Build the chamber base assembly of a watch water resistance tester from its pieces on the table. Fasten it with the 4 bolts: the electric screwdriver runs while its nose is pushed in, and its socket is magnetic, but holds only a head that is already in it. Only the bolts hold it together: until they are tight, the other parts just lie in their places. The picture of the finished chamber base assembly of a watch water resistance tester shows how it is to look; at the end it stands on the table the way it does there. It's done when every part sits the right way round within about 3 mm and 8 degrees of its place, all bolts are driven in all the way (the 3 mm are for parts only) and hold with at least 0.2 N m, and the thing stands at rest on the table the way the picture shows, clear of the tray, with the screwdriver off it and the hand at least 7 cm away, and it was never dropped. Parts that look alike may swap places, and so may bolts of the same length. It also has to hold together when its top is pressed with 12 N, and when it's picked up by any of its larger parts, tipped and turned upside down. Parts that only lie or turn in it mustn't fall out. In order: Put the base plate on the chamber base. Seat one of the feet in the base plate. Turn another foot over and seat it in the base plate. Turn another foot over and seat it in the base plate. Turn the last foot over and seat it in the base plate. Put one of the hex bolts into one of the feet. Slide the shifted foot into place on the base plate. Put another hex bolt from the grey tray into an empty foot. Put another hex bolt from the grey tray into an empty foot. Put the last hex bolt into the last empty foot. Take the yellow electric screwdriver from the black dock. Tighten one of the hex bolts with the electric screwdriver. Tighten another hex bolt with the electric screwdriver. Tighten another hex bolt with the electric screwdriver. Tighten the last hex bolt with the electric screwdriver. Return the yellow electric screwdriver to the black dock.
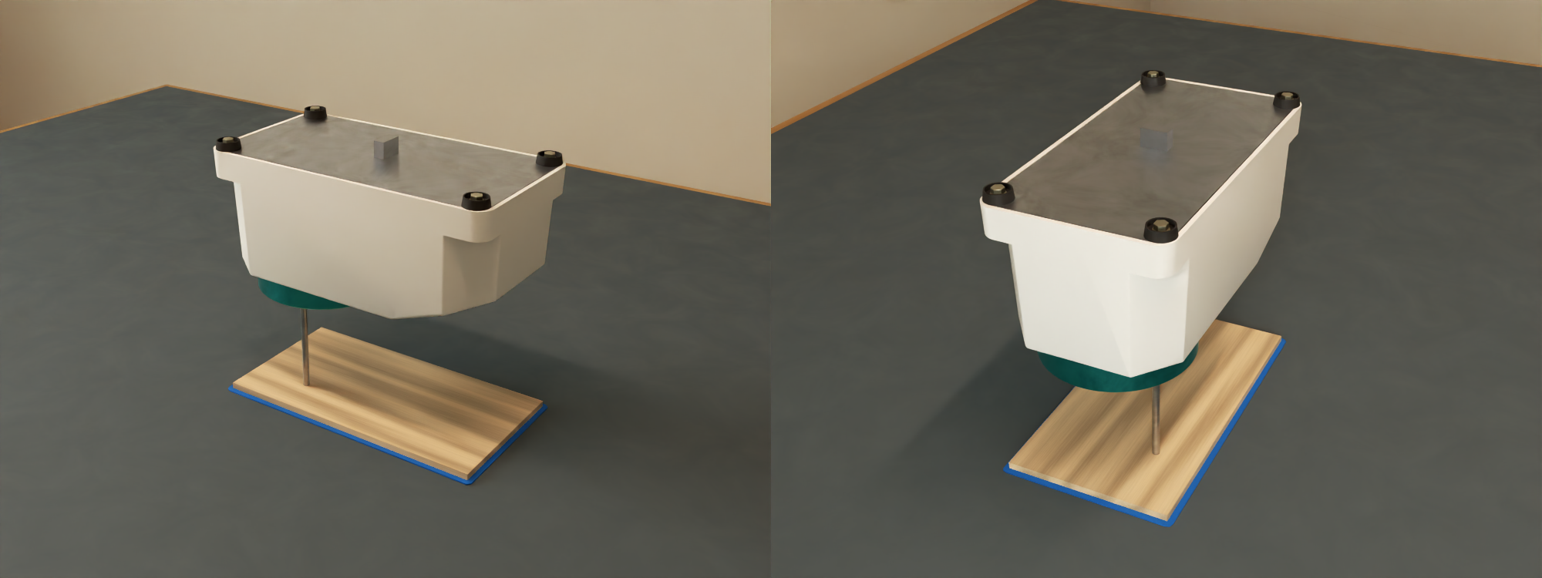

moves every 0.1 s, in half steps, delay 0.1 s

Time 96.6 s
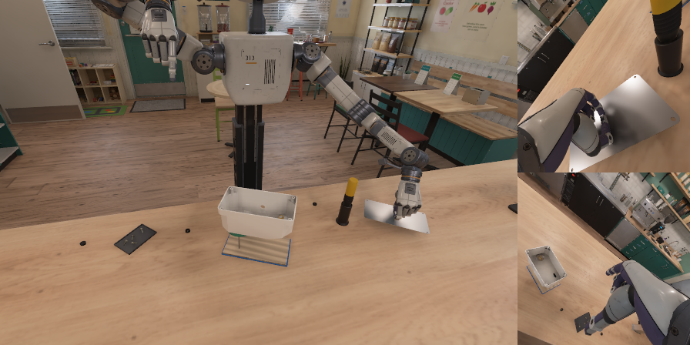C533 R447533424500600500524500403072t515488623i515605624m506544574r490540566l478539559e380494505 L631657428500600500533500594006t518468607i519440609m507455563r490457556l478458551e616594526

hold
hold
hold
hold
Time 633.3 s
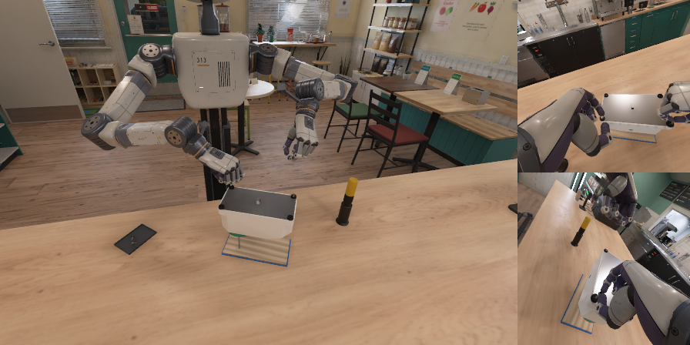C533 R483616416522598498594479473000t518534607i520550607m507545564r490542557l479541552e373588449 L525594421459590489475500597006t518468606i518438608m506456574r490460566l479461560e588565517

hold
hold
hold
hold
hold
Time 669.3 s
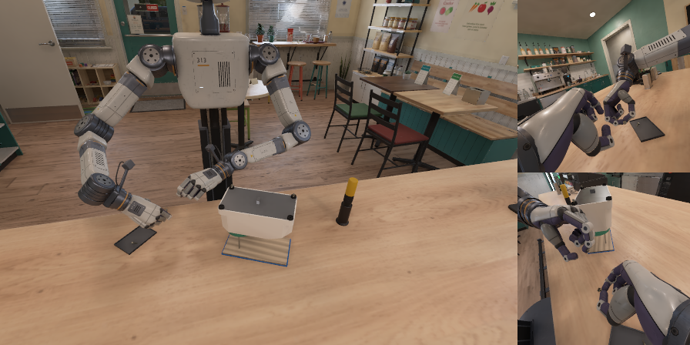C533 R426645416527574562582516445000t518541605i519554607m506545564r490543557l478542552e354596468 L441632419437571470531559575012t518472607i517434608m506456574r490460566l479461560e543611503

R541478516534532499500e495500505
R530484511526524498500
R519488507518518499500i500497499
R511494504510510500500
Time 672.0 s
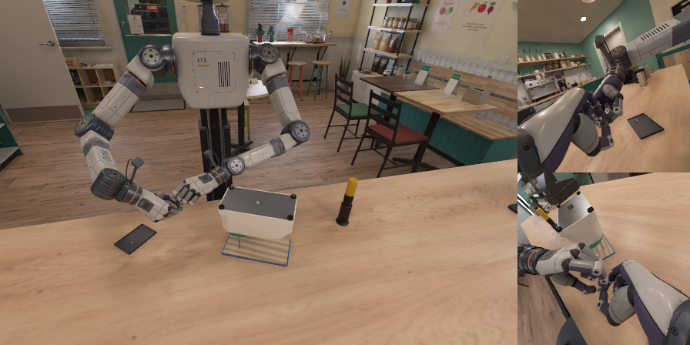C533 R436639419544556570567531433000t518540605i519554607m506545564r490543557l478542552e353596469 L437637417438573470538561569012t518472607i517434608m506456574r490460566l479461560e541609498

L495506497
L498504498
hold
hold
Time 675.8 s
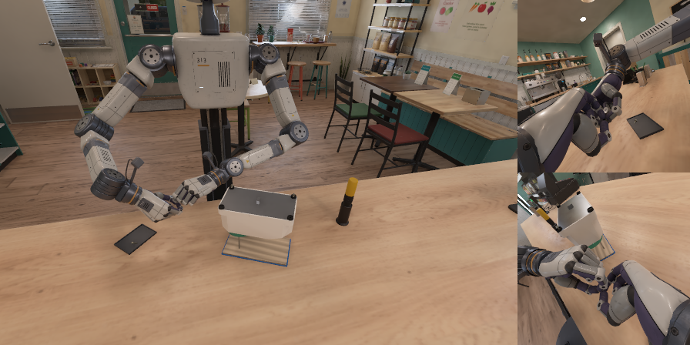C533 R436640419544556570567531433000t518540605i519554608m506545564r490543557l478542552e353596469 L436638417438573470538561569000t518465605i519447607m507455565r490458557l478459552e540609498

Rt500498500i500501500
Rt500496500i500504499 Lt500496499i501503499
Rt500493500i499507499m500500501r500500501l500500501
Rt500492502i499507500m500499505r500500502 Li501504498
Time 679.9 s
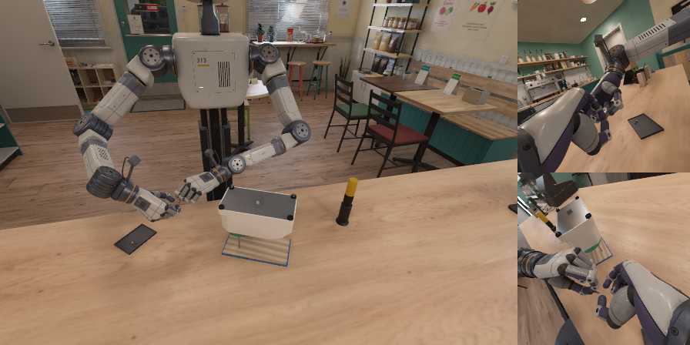C533 R435636416544558568566531431006t518532606i518562608m506543574r490540566l479539560e353595468 L439635418438573470538561569000t518464607i519448608m507455565r490458557l478459552e543608499

R526436474480516511500 L529452528505496495500
R539424476476522514500 L534440535507496493500
R547416476472524515500 L537432543509496491500
R553414477470524515500 L540426546510494488500e554454498
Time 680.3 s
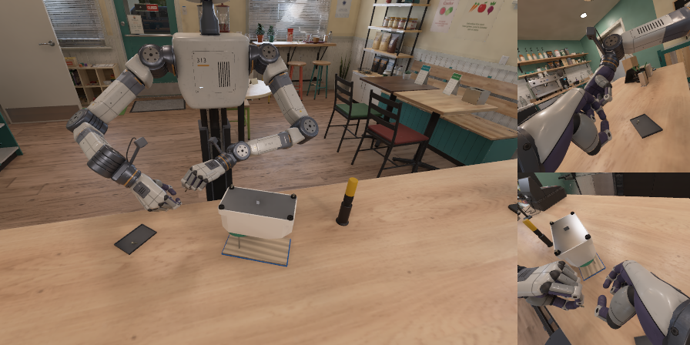C533 R442621409546572551553524419006t518532606i518562608m506543574r490540566l479539560e350588464 L446623425443577471539556573000t518464607i519448608m507455565r490458557l478459552e554602500

R553414477470526515500 L544422546512492488500
R549418478472526515500 L547428541512494488500
R545422479474524514500 L553436530510494488500
R537436480478520512500 L561448515510494488500
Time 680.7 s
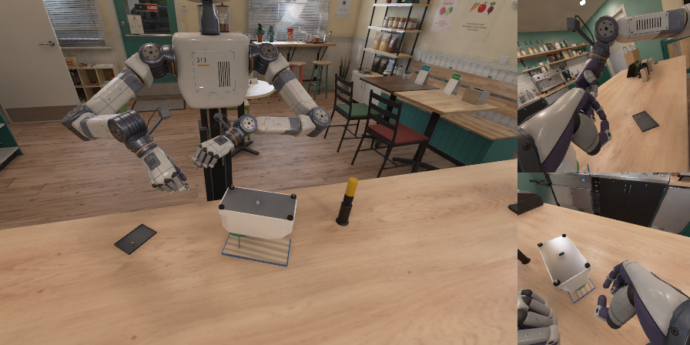C533 R453604404545585526535510407006t518532606i518562608m506543574r490540566l479539560e355583456 L455608434451583475539547579000t518464607i519448608m507455565r490458557l478459552e565592500

R532448485481516509500 L571460499512492488500e553430500
R523466490487510508500 L580476483512492488500
R513480494493506505500 L586488470512494488500
R506490497 L591494459512494486500
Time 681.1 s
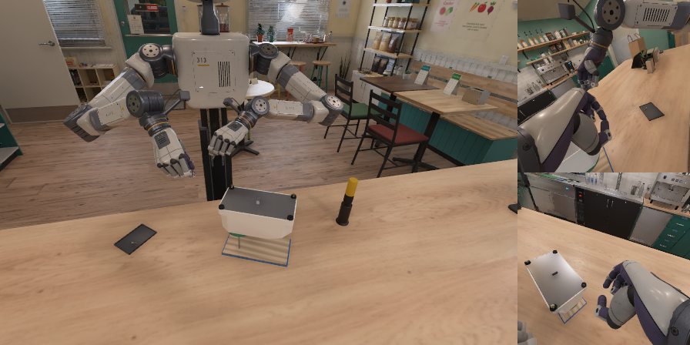C533 R458594400541591511525500403006t518532606i518562608m506543574r490540566l479539560e361581451 L471601433460589479538537584000t518464607i519448608m507455565r490458557l478459552e575578502

L590498451510492488500t500497498
L587504446510492488500
L583506438512492488500
L576508431512492488500
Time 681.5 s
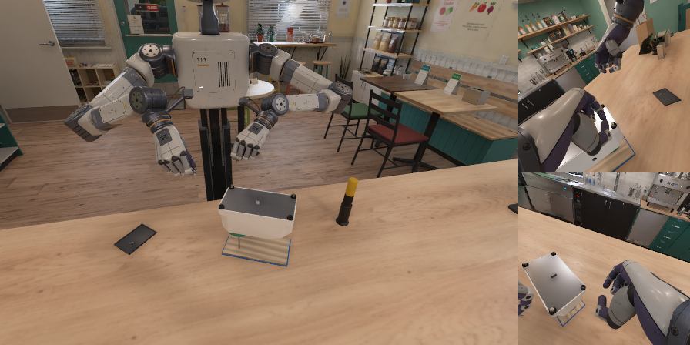C533 R459593400541591510524500403006t518532606i518562608m506543574r490540566l479539560e362581451 L490602423469594484537527589000t518464606i519448607m507455565r490458557l478459552e580568503

L571510426510492486500
L564512421510494486500e486474466
L562512417510494488500
L562512415510492488500
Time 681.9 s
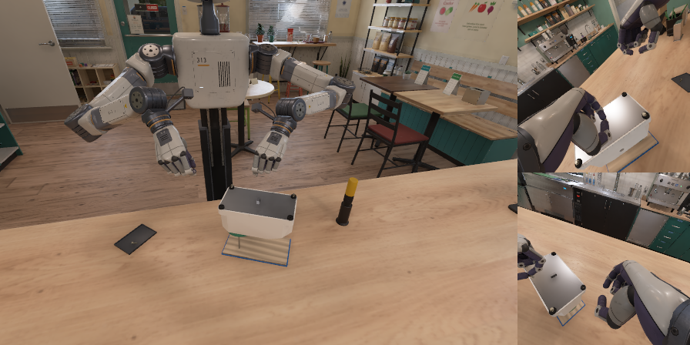C533 R459594400541591510524500403006t518532606i518562608m506543574r490540566l479539560e362581451 L504604410477597490534518592000t518464606i519448607m507455565r490458557l478459552e579564499

L562516417510492486500
L561516422510492486500
L554516431508492489500
L543516441507494491500
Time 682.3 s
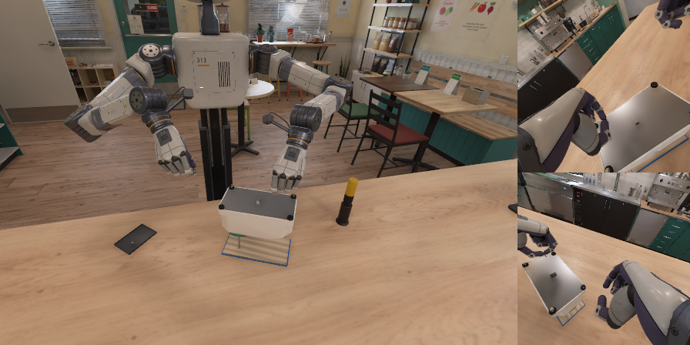C533 R459594400541591510524500403006t518532606i518562608m506543574r490540566l479539560e362581451 L517607393486599497531507595000t518464606i519448607m507455565r490458557l478459552e572562489

L533518454503496493500
L524522470501498496500
L514524484501498496500
L505520493
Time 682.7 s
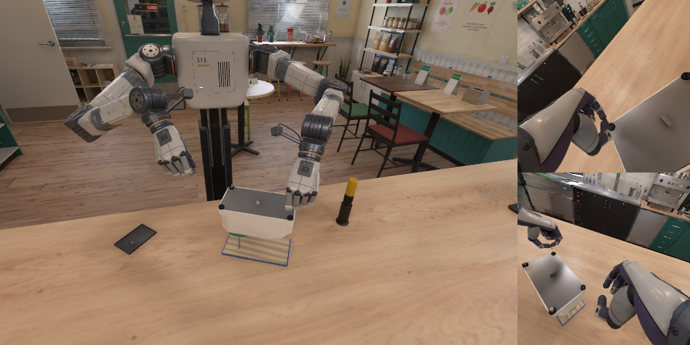C533 R459594400541591510524500403006t518532606i518562608m506543574r490540566l479539560e362581451 L525611383490600501528502596000t518464606i519448607m507455565r490458557l478459552e566562483

L500516498e498500498
L500512500
hold
hold
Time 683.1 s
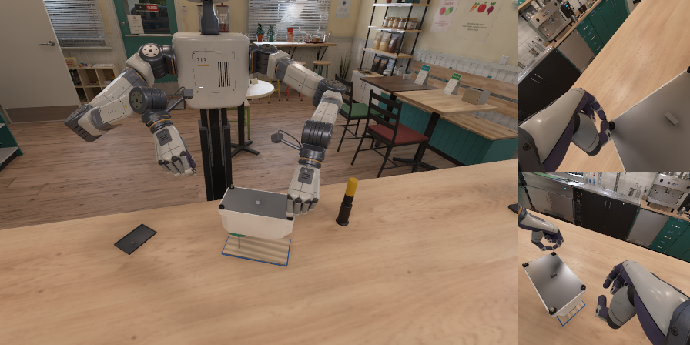C533 R459594400541591510524500403006t518532606i518562608m506543574r490540566l479539560e362581451 L525614382491600501528501596000t518464606i519448607m507455565r490458557l478459552e565563482

L500502500
hold
L500500500
hold
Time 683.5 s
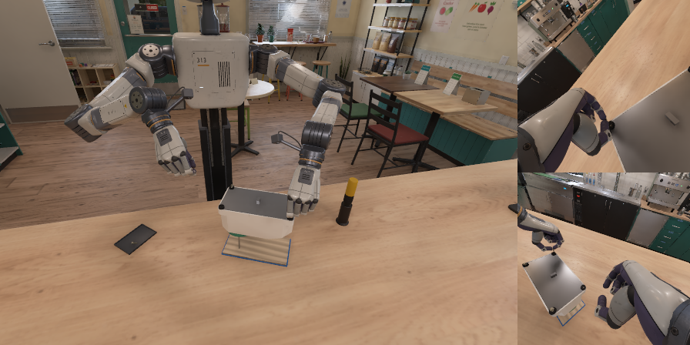C533 R459594400541591510524500403006t518532606i518562608m506543574r490540566l479539560e362581451 L525615382492600501527501596000t518464606i519448607m507455565r490458557l478459552e565563482

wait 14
Li501504497
hold
hold
hold
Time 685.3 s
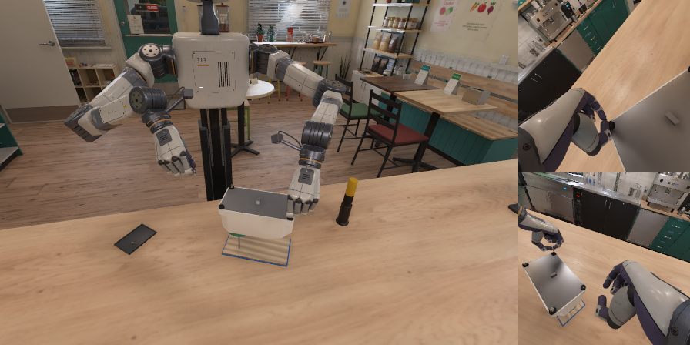C533 R459594400541591510524500403006t518532606i518562608m506543574r490540566l479539560e362581451 L526615382492600501527501596000t518464606i519448607m507455565r490458557l478459552e565563482

hold
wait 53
L500502500500500502500
L500504502503500506500
L502508502507500507500
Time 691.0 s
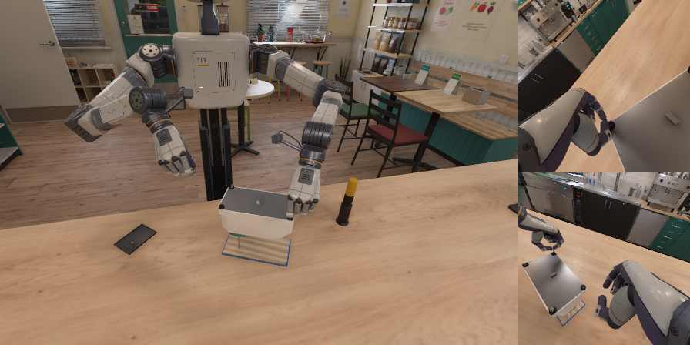C533 R459594400541591510524500403006t518532606i518562608m506543574r490540566l479539560e362581451 L525615382490600501527501596000t518464606i519448607m507455565r490458557l478459552e565563482

L504508501507500507500
L502508500507500509500
L502508502507500509500
L500506502505500505500
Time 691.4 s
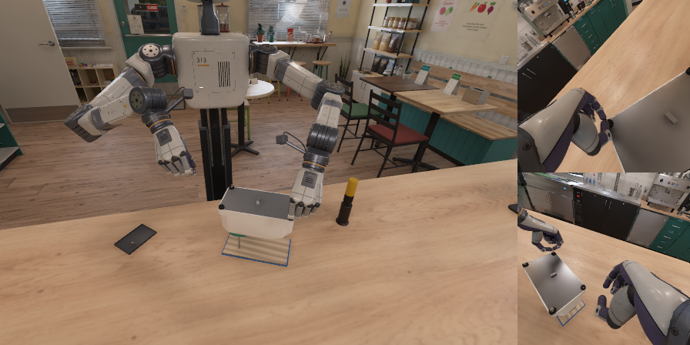C533 R459594400541591510524500403006t518532606i518562608m506543574r490540566l479539560e362581451 L526617383484598507527497596000t518464606i519448607m507455565r490458557l478459552e563565481

hold
L500500500
hold
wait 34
R500504500 L500504500
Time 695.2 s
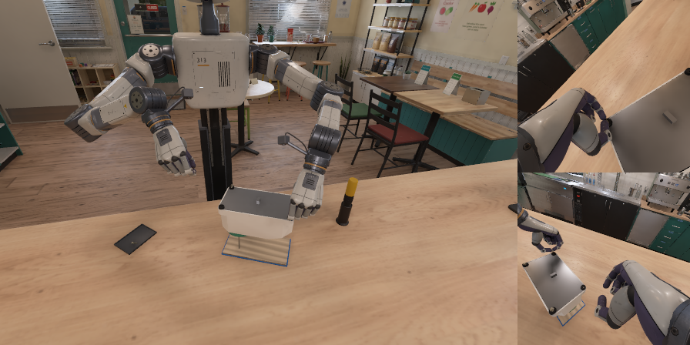C533 R459594400541591510524500403006t518532606i518562608m506543574r490540566l479539560e362581451 L526617383483598508527497596000t518464606i519448607m507455565r490458557l478459552e563565481

R500508500 L500508500
hold
hold
R500500500
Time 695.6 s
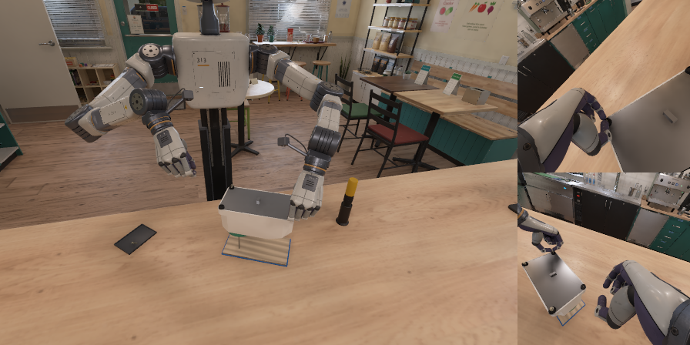C533 R459595400541591510524500403006t518532606i518562608m506543574r490540566l479539560e362582451 L526618383483598508527497596000t518464606i519448607m507455565r490458557l478459552e563565481

hold
hold
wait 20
R500504500 L500504500
R500506500 L500506500
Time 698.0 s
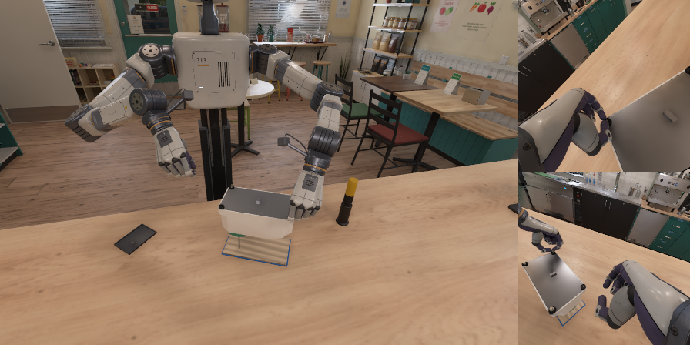C533 R459595400541591510524500403006t518532606i518562608m506543574r490540566l479539560e362582451 L526618383483598508527497596000t518464606i519448607m507455565r490458557l478459552e563565481

hold
hold
hold
hold
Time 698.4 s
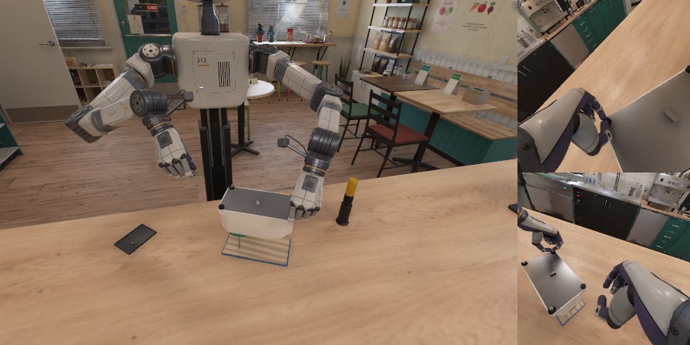C533 R459595400541591510524500403006t518532606i518562608m506543574r490540566l479539560e362582451 L526619383483598508527497596000t518464606i519448607m507455565r490458557l478459552e563566481

hold
hold
hold
hold
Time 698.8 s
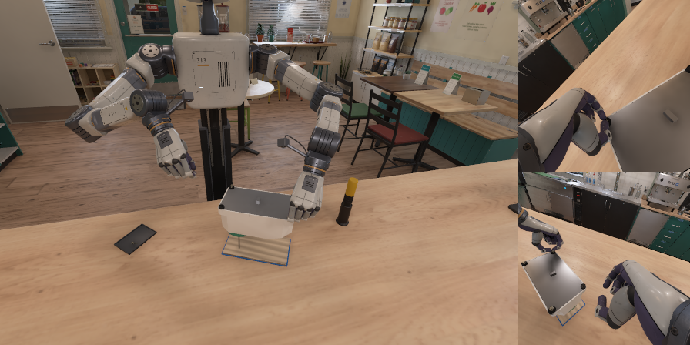C533 R459595400541591510524500403006t518532606i518562608m506543574r490540566l479539560e362582451 L526619383483598508527497596000t518464606i519448607m507455565r490458557l478459552e563566481

hold
hold
hold
hold
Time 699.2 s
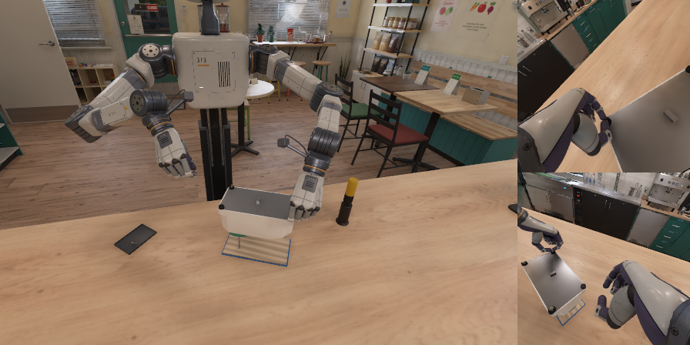C533 R459595400541591510524500403006t518532606i518562608m506543574r490540566l479539560e362582451 L526619383483598508527497596000t518464606i519448607m507455565r490458557l478459552e563566481

hold
hold
hold
hold
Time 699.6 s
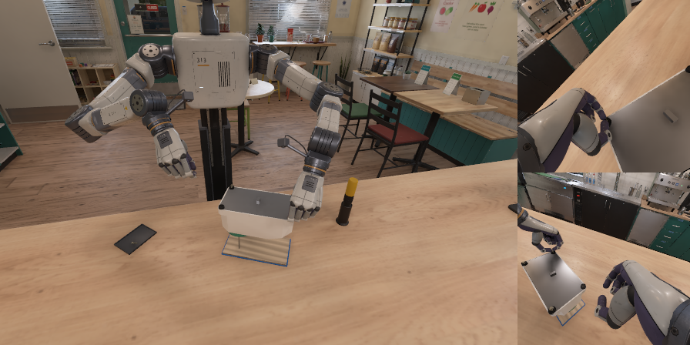C533 R459595400541591510524500403006t518532606i518562608m506543574r490540566l479539560e362582451 L526619383483598508527497596000t518464606i519448607m507455565r490458557l478459552e563566481

hold
hold
hold
hold
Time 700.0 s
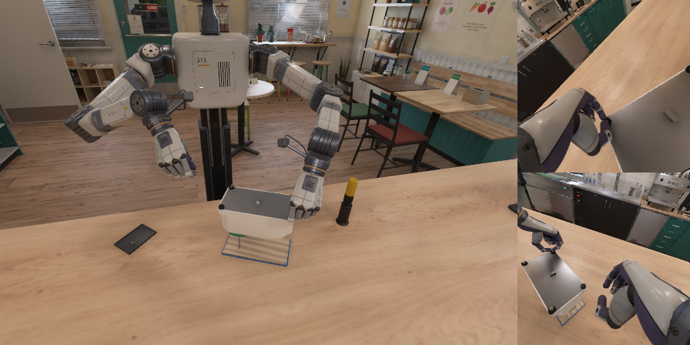C533 R459595400541591510524500403006t518532606i518562608m506543574r490540566l479539560e362582451 L526619383483598508527497596000t518464606i519448607m507455565r490458557l478459552e563566481

hold
hold
hold
hold
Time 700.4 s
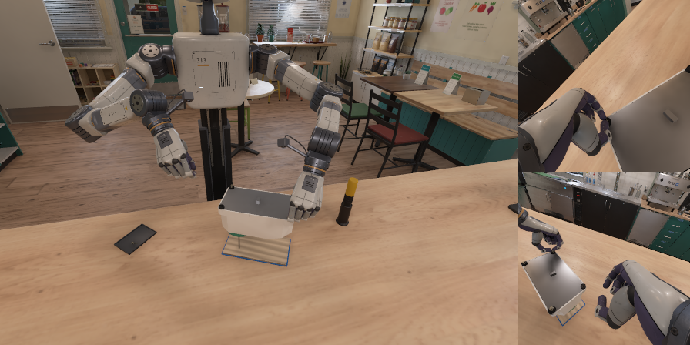C533 R459595400541591510524500403006t518532606i518562608m506543574r490540566l479539560e362582451 L526619383483598508527497596000t518464606i519448607m507455565r490458557l478459552e563566481

hold
R500502500 L500502500
R500504500 L500504500
R500504500 L500504500
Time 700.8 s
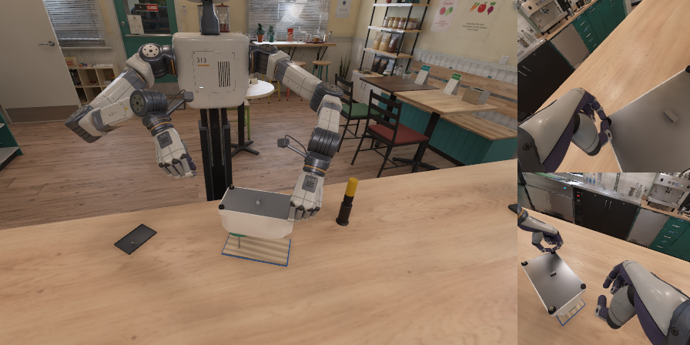C533 R459596400541591510524500403006t518532606i518562608m506543574r490540566l479539560e362582451 L526619383483598508527497596000t518464606i519448607m507455565r490458557l478459552e563566481

hold
hold
hold
hold
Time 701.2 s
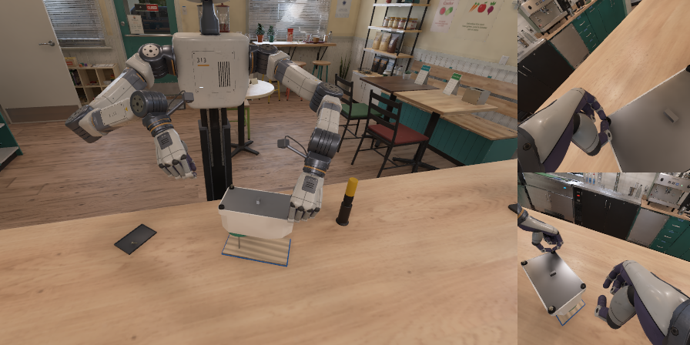C533 R459596400541591510524500403006t518532606i518562608m506543574r490540566l479539560e361582451 L526619383483598508527497596000t518464606i519448607m507455565r490458557l478459552e563566481

hold
hold
hold
hold
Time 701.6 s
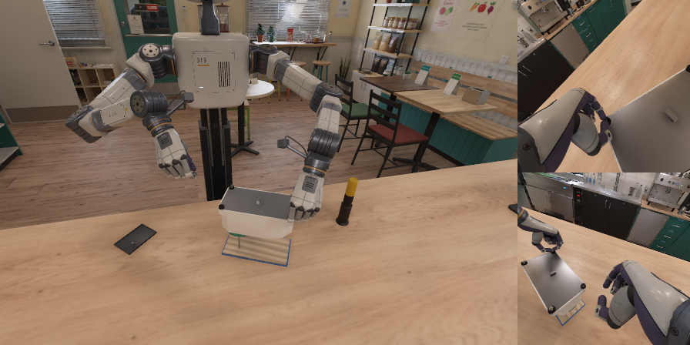C533 R459596400541591510524500403006t518532606i518562608m506543574r490540566l479539560e361582451 L526619383483598508527497596000t518464606i519448607m507455565r490458557l478459552e563566481

hold
Lt500498499i500502499
Lt500499500i500501500
Lt500502500i500498500
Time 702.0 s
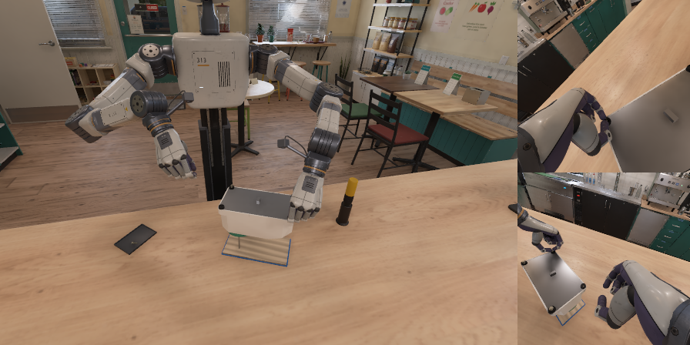C533 R459596400541591510524500403006t518532606i518562608m506543574r490540566l479539560e361582451 L526619383483598508527497596000t518464606i519448607m507455565r490458557l478459552e563566481

Lt500504502i500496500
Lt500507500i499490499m500500501r500500501l500500501
Lt500505500i499490500m500501505r500500502l500500503
Lt500502499m500501507r500502506l501502505
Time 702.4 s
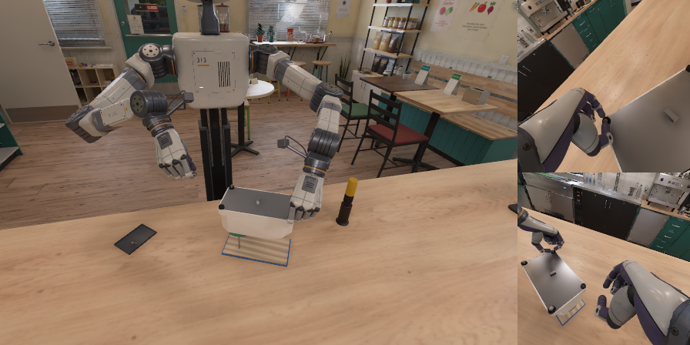C533 R459596400541591510524500403006t518532606i518562608m506543574r490540566l479539560e361582451 L526619383483598508527497596007t518469607i519441607m507455566r490458558l478459553e563566481

hold
Lm500500504r500500504l500500502
Lr500500502l500500502
Lm500500502r500500502
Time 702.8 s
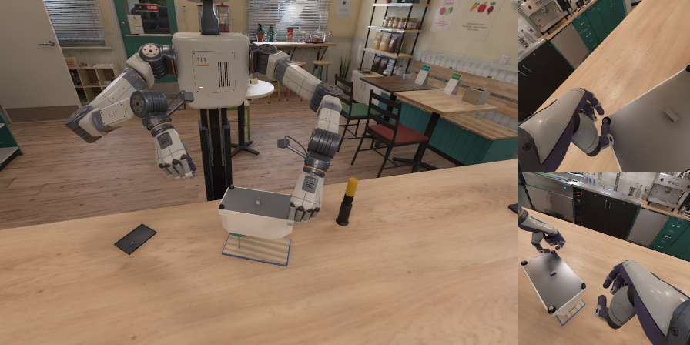C533 R459596400541591510524500403006t518532606i518562608m506543574r490540566l479539560e361582451 L526619383483598508527497596009t518470606i518436607m507456573r490459564l479460558e563566481

Lr500500502
Ll500501501
Lr500500501
hold
